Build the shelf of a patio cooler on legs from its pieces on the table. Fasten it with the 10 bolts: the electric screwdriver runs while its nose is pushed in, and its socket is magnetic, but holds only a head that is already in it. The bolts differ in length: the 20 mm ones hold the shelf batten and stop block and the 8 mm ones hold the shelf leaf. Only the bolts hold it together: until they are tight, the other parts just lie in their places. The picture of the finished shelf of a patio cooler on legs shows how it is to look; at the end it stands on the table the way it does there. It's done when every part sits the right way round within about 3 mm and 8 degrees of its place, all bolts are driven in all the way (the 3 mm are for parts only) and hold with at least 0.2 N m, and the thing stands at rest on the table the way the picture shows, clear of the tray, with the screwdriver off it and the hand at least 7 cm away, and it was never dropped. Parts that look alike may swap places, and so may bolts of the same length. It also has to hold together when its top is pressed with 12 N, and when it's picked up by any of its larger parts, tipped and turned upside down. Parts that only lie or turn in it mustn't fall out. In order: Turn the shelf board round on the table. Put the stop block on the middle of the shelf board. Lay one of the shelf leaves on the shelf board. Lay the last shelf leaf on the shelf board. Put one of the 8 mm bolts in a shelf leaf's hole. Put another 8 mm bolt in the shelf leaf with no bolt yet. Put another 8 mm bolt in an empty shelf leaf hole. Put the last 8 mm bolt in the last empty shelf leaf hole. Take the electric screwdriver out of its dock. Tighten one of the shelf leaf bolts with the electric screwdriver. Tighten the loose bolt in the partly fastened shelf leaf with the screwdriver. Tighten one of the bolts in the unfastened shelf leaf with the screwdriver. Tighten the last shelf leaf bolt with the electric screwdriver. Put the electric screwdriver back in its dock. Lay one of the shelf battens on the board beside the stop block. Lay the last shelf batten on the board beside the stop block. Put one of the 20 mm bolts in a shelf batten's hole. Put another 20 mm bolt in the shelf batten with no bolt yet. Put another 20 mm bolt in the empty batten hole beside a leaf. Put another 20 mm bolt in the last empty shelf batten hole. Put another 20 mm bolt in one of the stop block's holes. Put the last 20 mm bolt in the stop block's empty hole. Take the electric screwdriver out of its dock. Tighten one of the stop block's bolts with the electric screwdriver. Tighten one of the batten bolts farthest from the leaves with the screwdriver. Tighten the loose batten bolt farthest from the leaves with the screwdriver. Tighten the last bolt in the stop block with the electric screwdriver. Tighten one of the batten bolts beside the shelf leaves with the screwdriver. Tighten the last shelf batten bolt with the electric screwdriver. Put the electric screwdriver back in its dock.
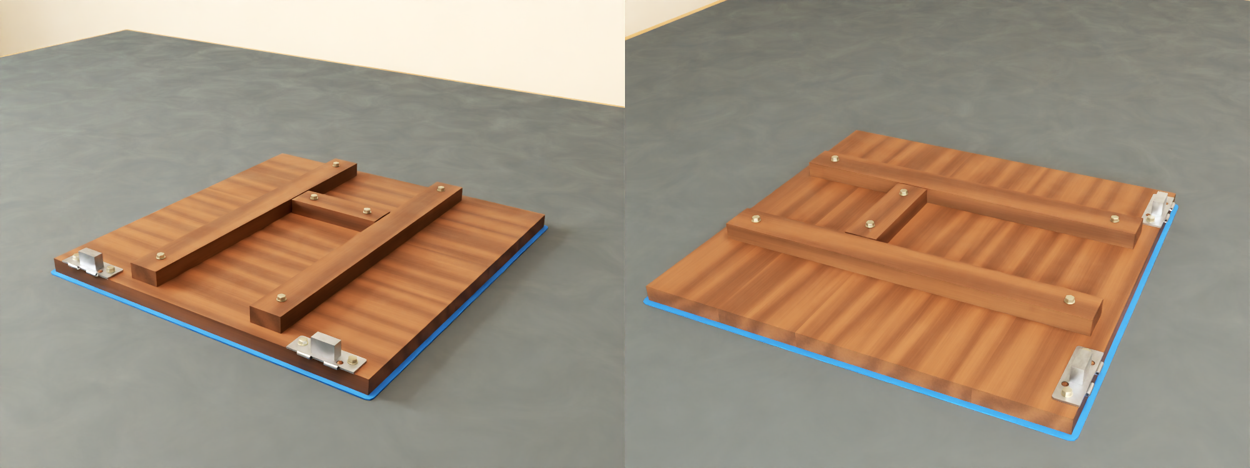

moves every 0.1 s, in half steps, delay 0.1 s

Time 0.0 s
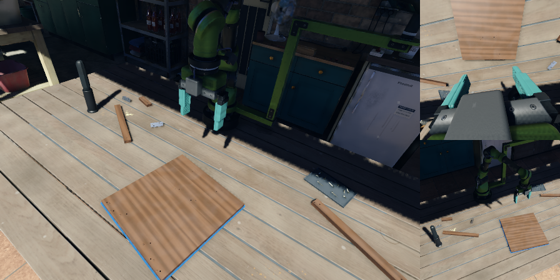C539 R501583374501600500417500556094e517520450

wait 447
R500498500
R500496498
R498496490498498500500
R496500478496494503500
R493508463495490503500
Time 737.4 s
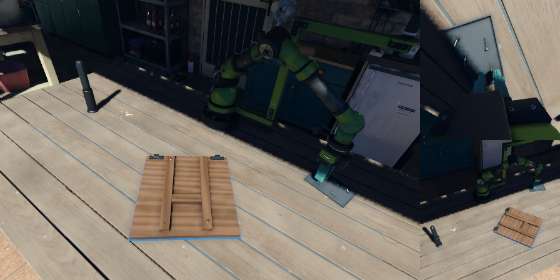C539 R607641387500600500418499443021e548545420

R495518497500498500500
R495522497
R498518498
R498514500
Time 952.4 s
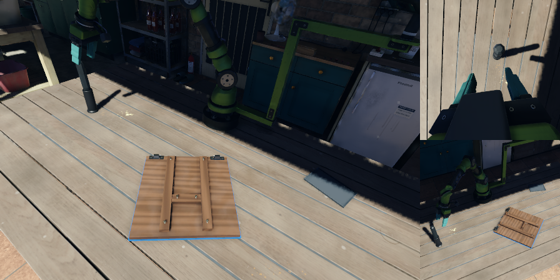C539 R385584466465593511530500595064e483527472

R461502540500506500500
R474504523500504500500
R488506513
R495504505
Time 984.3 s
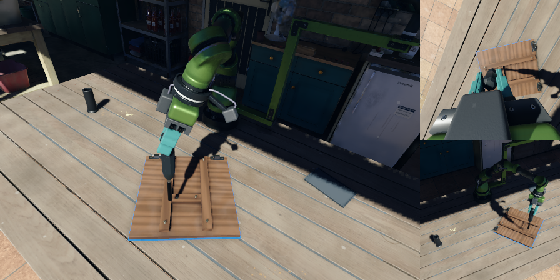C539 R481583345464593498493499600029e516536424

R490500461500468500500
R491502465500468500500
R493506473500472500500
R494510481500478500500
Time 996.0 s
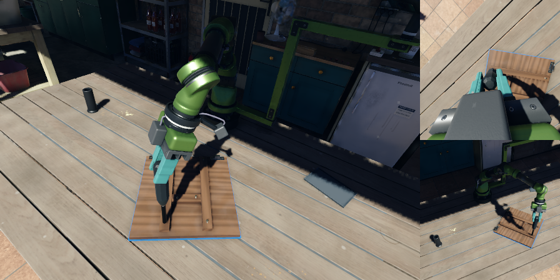C539 R479594336467593486460500591029e512539421

hold
hold
hold
Re512500498
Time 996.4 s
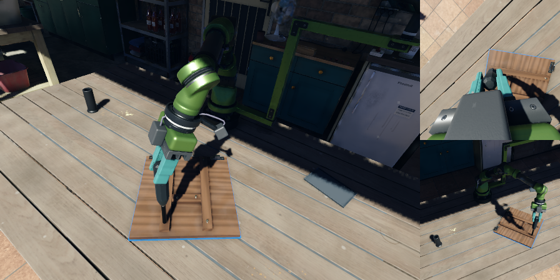C539 R479594336467593486460500591029e512539421

hold
hold
hold
hold
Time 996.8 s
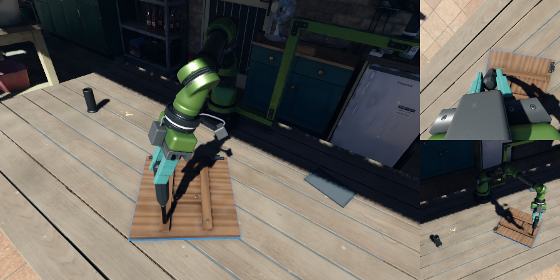C539 R479594336467593486460500592029e513539421

R500514500
hold
R500514500
hold
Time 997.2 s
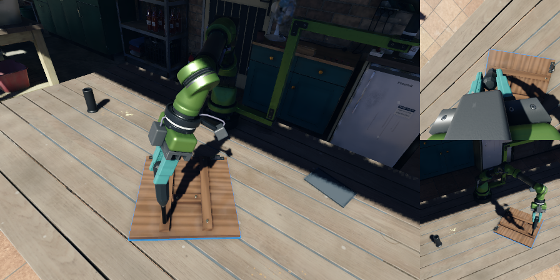C539 R479595336467593485460500592029e513539421

hold
R500514498
hold
R500514500
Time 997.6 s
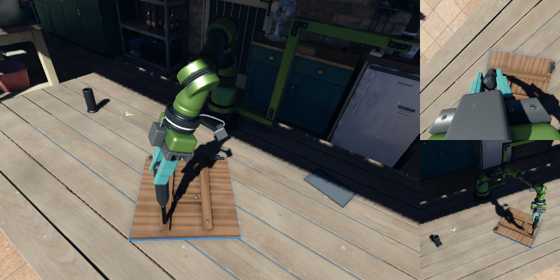C539 R479595336467593486460500592029e513539420

hold
hold
hold
R500514500
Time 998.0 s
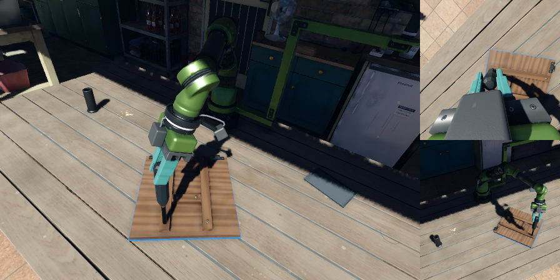C539 R479595336467593486460500591029e513539420

hold
R500514500
hold
hold
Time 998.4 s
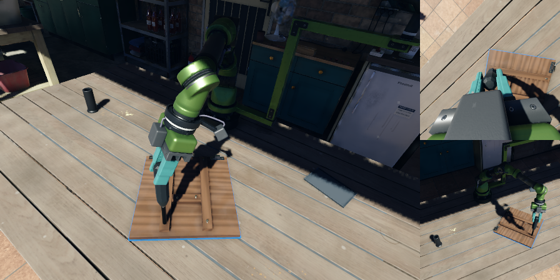C539 R479595336467593485460500591029e513539421

R500514500
hold
R500514500
hold
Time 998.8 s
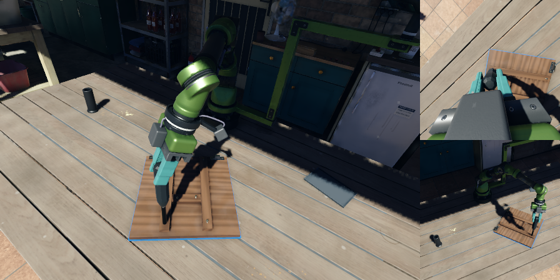C539 R479595336467593485460500591029e513539421

R500514500
hold
R500516500
hold
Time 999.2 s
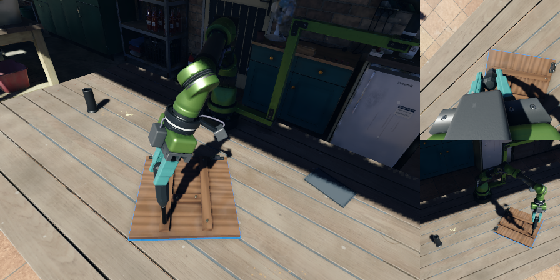C539 R479595336467593485459500591029e513539421

hold
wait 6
Re521502494
hold
hold
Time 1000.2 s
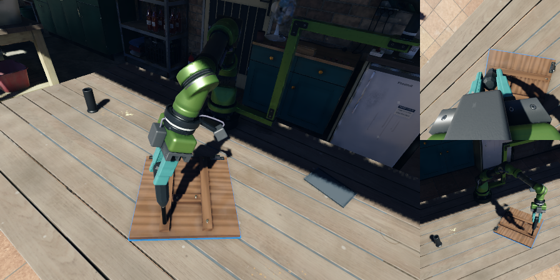C539 R479595336467593485460500591029e515539420

hold
hold
hold
hold
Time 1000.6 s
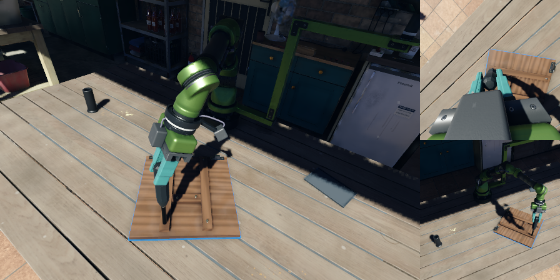C539 R479595336467593485460500591029e516539420

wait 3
R500510498
R500504498
R500490500
R502474500
R512458500
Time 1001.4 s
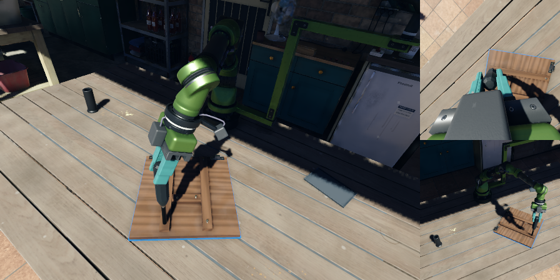C539 R479594336467593486460500592029e516540420

R525450501
R543458502
R564468502
R576480505
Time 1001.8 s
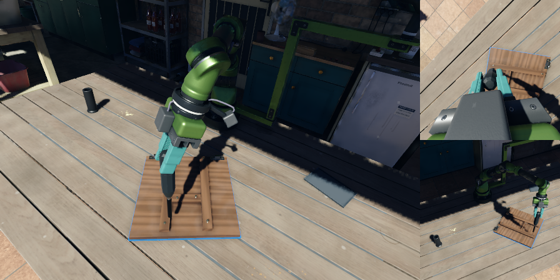C539 R485586336467593486460500591029e518539420

R579490507
R573502506
R558510505
R540514504
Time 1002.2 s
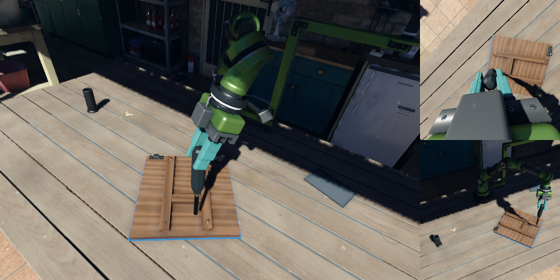C539 R501583337467593486460500592029e525537422

R521512502
R508508500
hold
hold
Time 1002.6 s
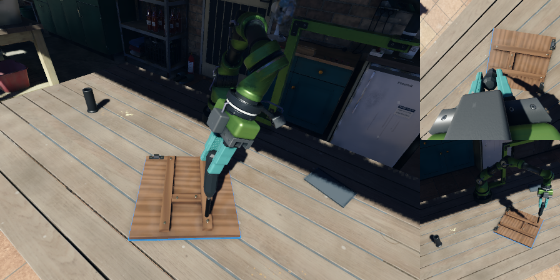C539 R507586337467593486460500592029e527536423

R500498500
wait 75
R502504502
R503512504
R505518503
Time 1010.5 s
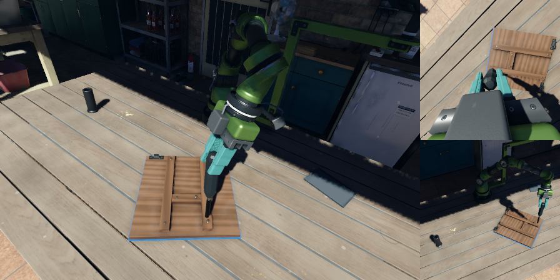C539 R507587337467593486460500592029e528536423

R504520501
R504516501
R502512502
R502506500
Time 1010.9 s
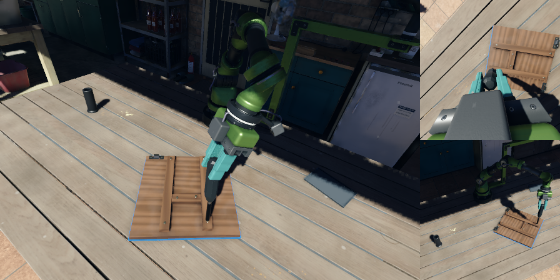C539 R508591338467593486460499592029e528536424

R500504500
hold
R500500500
hold
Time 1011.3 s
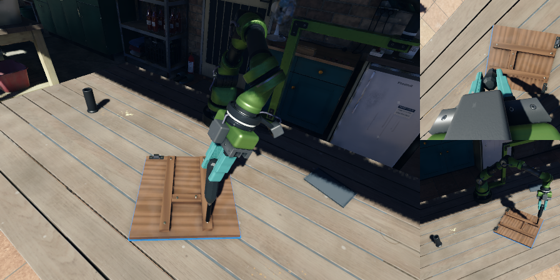C539 R508592338467593486460500592029e528535424

hold
hold
hold
hold
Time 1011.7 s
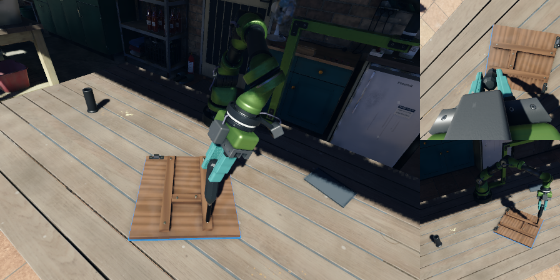C539 R508593338467593486460500592029e528536424

hold
R500500500
R500506500
R500510502
R500514502
R500514500
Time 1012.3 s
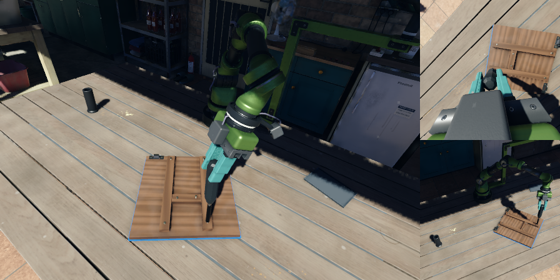C539 R508593338467593486460500592029e528535424

R500512500500500500500
hold
hold
R500512500
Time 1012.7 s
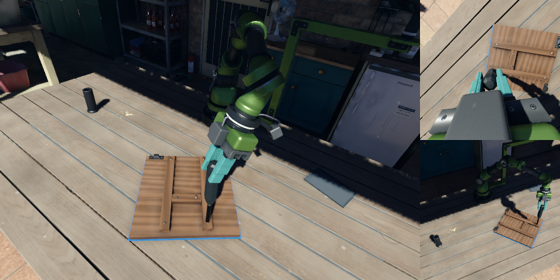C539 R508594338467593485460500591029e528535424

hold
R500512500
hold
R500512500
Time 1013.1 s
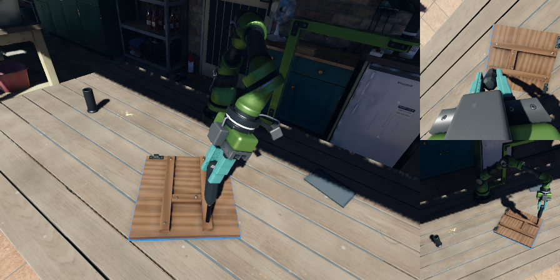C539 R508594338467593485460500591029e528535424

hold
R500512500
hold
R500512500
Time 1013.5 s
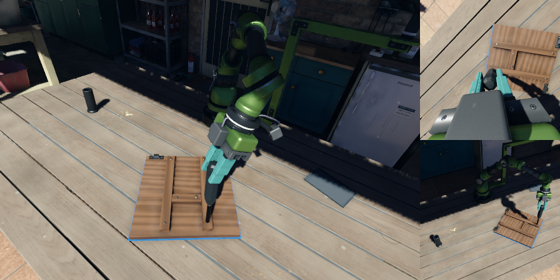C539 R508594338467593485460500591029e528535424

hold
hold
hold
hold
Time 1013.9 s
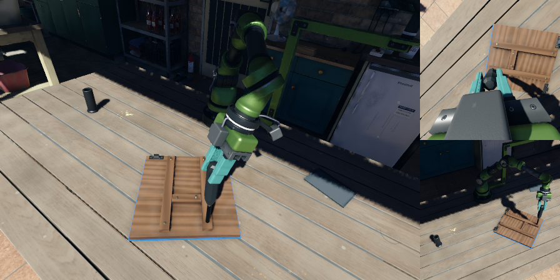C539 R508594338467593485460500591029e528535424

hold
hold
R500512500
hold
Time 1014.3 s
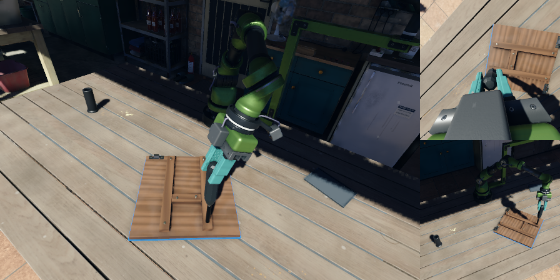C539 R508594338467593485460500591029e528535424

R500512500
R500512500
R500514500
hold
